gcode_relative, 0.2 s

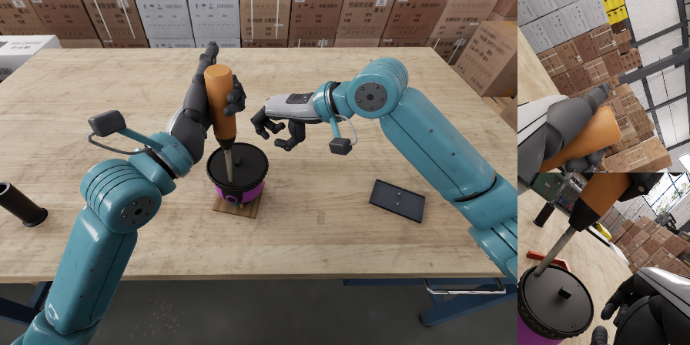R 565 -25 147, 13 23 -96, 48 83 27, 3, tips 17 34 107, 18 61 108, 6 43 74. L 498 1 315, 19 -93 32, -98 -15 14, 0, tips 65 -96 78, 20 -29 81, 5 -27 69. Base. Head 0 50. Camera 186 0 501, 64 0 -77, 0 -100 0

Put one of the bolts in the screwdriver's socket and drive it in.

T1 G91 G1 X0.0 Y0.0 Z0.0 A0.0 B0.0 C0.0 S3.6
T2 G91 G1 X-0.3 Y-0.4 Z3.4
